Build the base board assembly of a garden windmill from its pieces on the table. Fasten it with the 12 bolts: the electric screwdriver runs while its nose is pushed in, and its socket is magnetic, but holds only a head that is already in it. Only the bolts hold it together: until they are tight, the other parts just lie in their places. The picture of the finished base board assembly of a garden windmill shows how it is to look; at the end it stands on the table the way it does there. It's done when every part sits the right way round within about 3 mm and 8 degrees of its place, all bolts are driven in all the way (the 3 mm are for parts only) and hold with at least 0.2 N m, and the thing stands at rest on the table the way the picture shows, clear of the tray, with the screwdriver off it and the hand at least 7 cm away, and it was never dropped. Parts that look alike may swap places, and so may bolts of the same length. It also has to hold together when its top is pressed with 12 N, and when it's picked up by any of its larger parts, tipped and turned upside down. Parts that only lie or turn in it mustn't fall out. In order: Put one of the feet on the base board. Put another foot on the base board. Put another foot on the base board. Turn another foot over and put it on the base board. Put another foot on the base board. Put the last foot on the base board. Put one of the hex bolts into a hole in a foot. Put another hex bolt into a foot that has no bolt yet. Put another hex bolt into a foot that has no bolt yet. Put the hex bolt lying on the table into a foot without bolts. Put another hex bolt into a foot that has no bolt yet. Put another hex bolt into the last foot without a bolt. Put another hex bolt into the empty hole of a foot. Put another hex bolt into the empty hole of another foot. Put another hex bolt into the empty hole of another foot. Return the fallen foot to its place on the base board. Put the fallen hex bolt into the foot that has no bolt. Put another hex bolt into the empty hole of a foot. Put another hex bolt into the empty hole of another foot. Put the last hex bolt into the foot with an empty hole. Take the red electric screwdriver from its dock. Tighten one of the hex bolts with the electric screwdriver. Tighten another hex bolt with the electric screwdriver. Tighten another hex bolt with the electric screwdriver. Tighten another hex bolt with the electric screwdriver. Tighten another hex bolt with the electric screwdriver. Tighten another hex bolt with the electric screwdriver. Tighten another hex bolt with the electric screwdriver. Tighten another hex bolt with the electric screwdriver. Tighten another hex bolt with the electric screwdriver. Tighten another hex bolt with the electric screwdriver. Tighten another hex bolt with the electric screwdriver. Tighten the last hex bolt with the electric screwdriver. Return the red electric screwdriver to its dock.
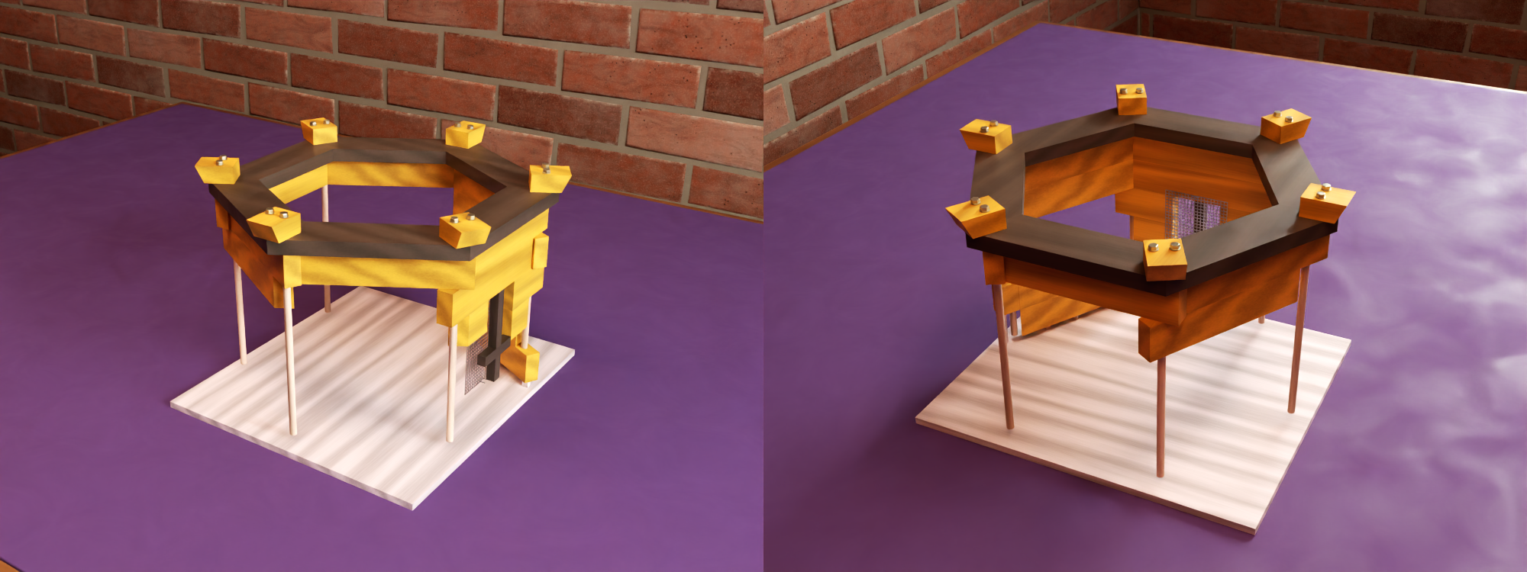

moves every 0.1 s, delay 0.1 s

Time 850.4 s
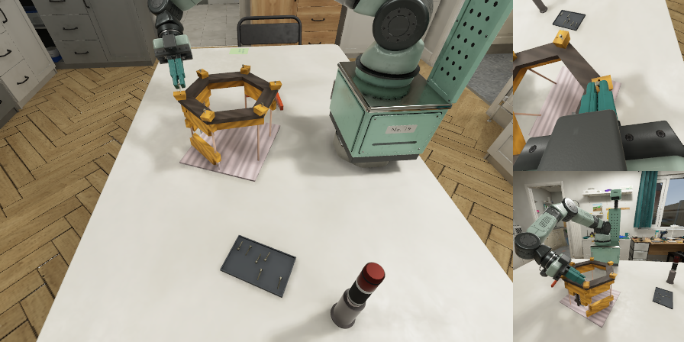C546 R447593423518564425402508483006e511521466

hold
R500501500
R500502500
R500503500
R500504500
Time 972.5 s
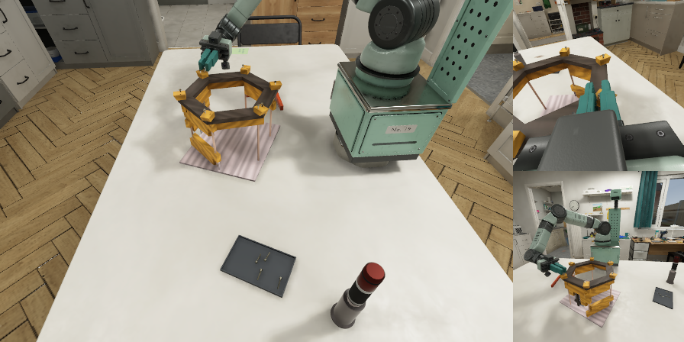C546 R460592452472516405404491527011e532525495

hold
hold
hold
hold
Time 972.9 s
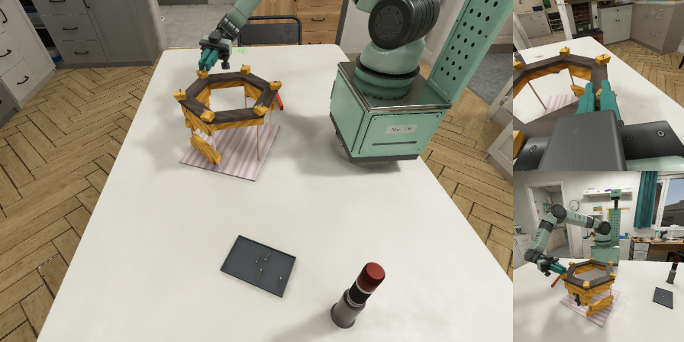C546 R460592452472516405404491527011e532525495

hold
hold
hold
hold
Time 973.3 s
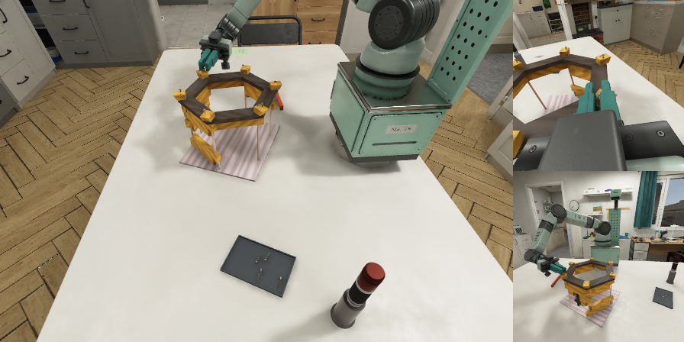C546 R460592452472516405404491527011e532525495

hold
hold
hold
hold
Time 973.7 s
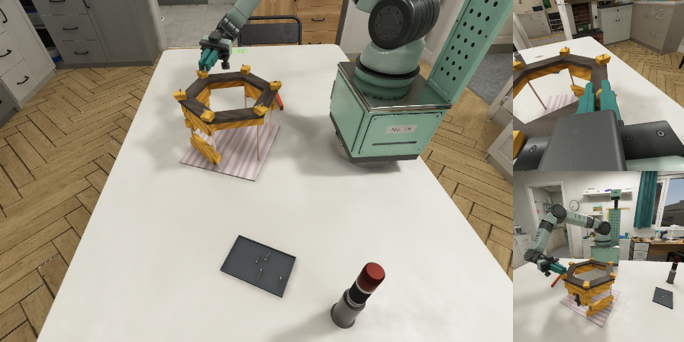C546 R460592452472516405404491527011e532525495

hold
hold
hold
hold
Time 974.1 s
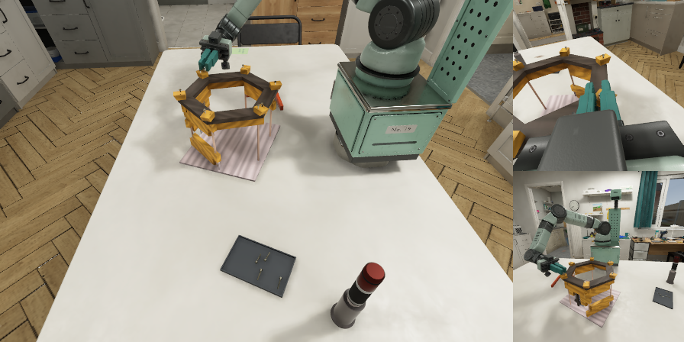C546 R460592452472516405404491527011e532525495

hold
hold
hold
hold
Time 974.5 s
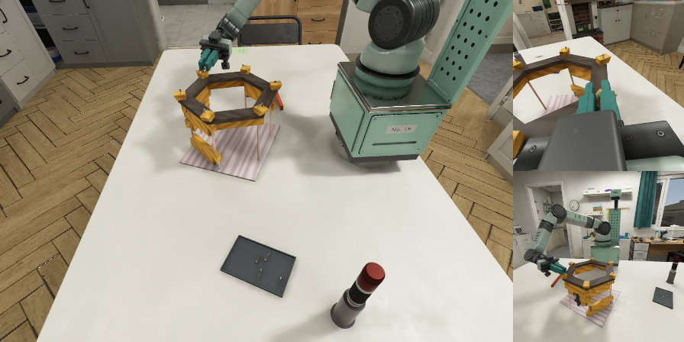C546 R460592452472516405404491527011e532525495

hold
hold
hold
hold
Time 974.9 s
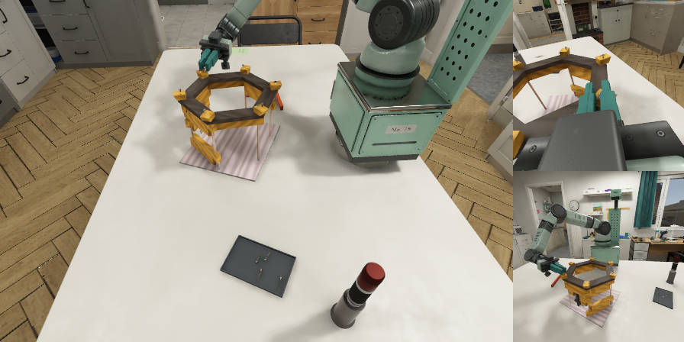C546 R460592452472516405404491527011e532525495

hold
hold
hold
hold
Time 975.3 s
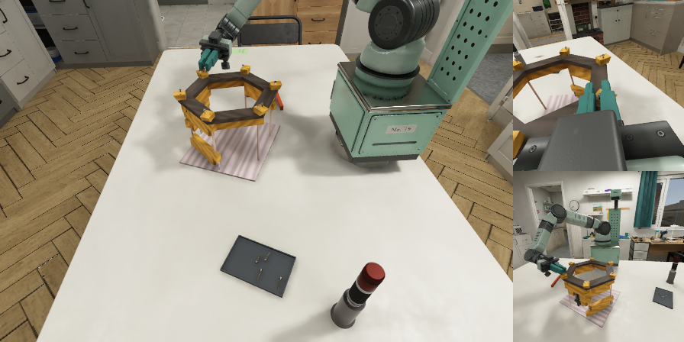C546 R460592452472516405404491527011e532525495

hold
hold
hold
hold
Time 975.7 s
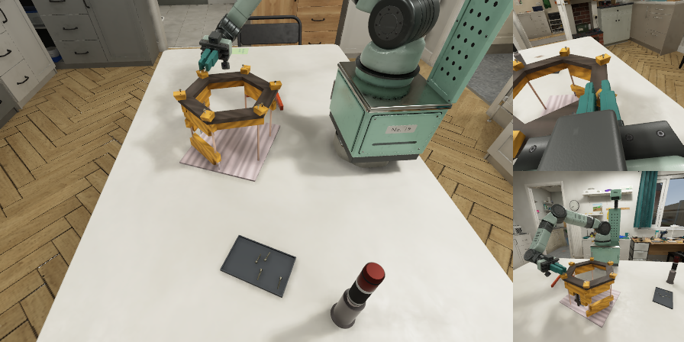C546 R460592452472516405404491527011e532525495

hold
hold
hold
hold
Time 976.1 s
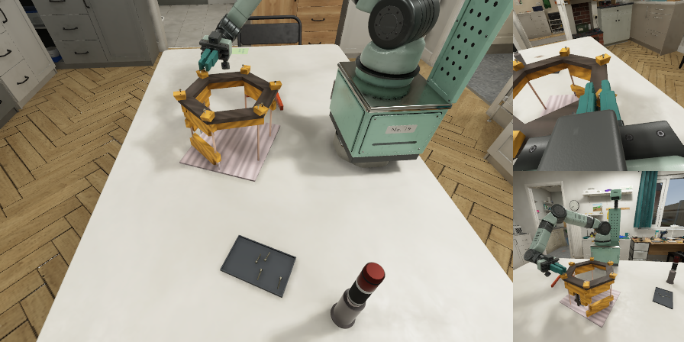C546 R460592452472516405404491527011e532525495

hold
hold
hold
hold
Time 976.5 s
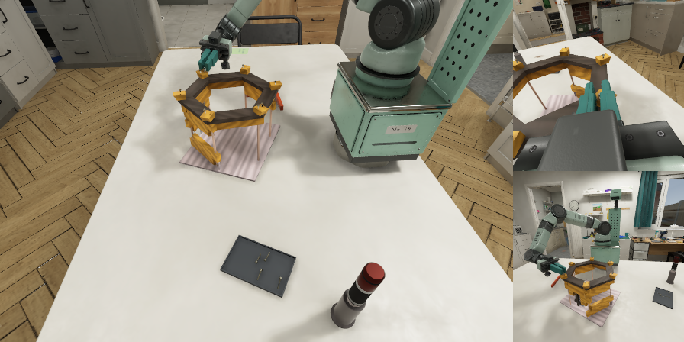C546 R460592452472516405404491527011e532525495

hold
hold
hold
hold
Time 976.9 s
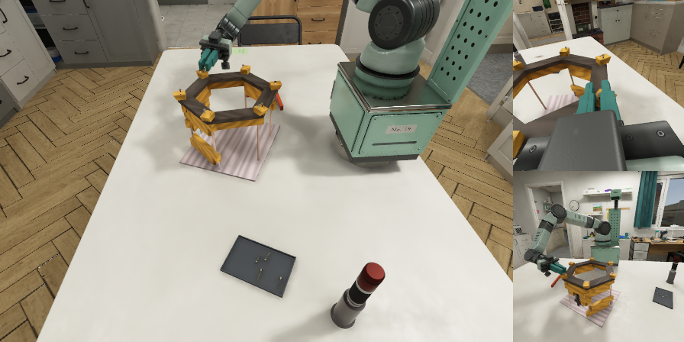C546 R460592452472516405404491527011e532525495

hold
hold
hold
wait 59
R501498502
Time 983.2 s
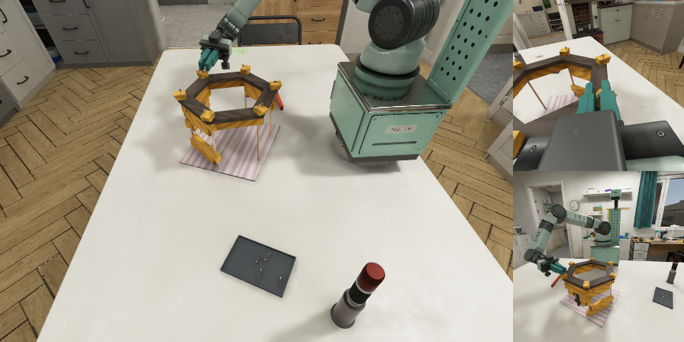C546 R460592452472516405404491527011e532525495

R502494507
R503485510
R502474508
R501466504503499501500
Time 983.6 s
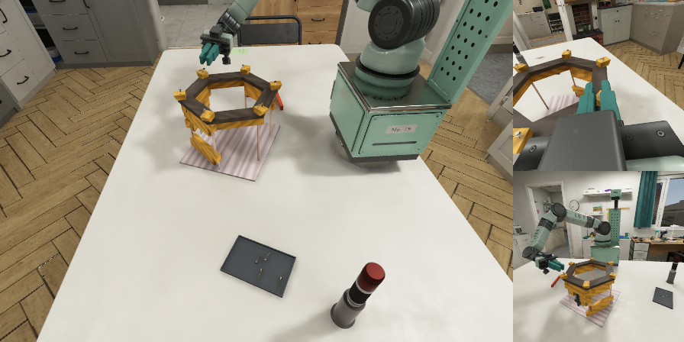C546 R461587455472516405404491527011e534523495

R502462501509498502500
R502461497514497503500
R503466493516496504500
R504473491516496505509
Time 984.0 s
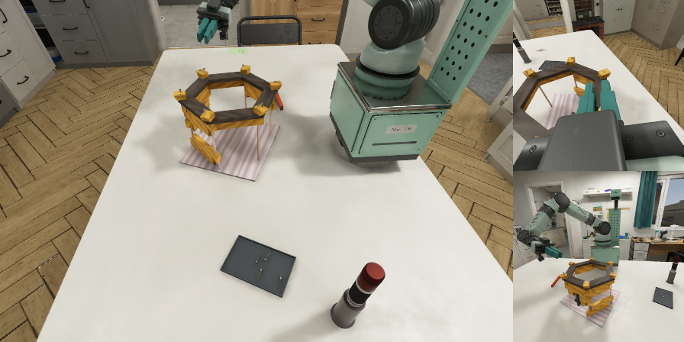C546 R461571455474529408404484522011e538507490

R505478490516495505500
R505480488517494505500
R505482486517494505500
R506485485516494505500
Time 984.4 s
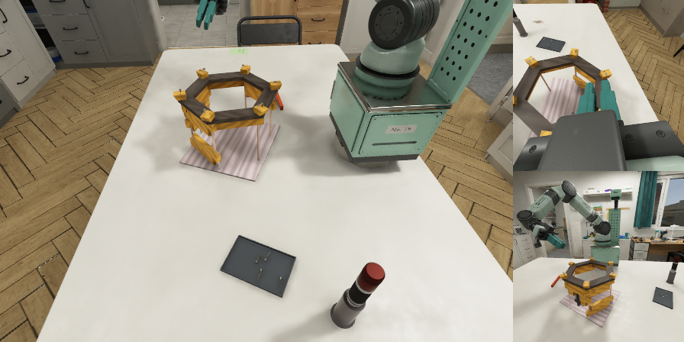C546 R464561450478550416404472509011e543491479

R508488485516493505500
R510490484516493506500
R511491483515493506500
R512492482516492506500
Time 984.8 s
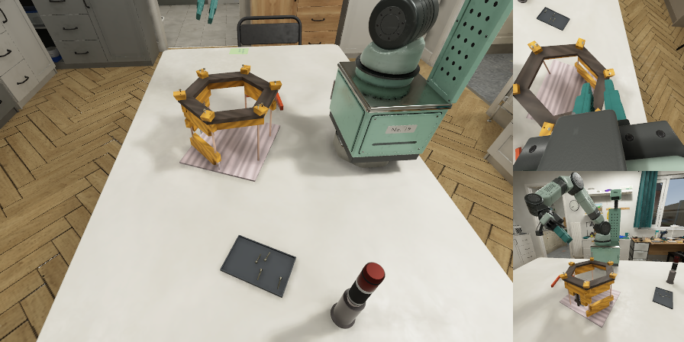C546 R467556443481567429407465492020e548480467

R513495481516491506500
R514496481515491505500
R515497481514491505500
R516499481514491506500
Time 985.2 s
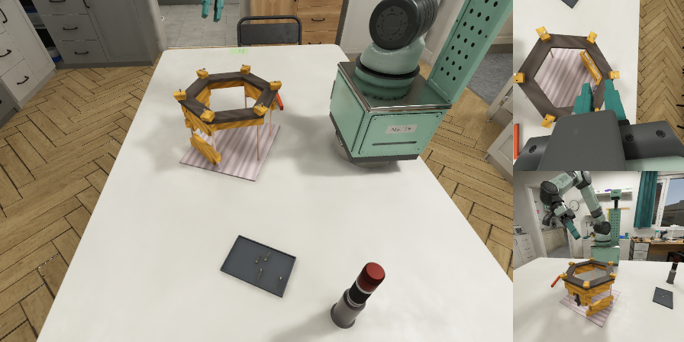C546 R473553435483581444412461471020e554471455

R517500480514490506500
R519501480514490506500
R520503480514490506500
R521505480514489505500
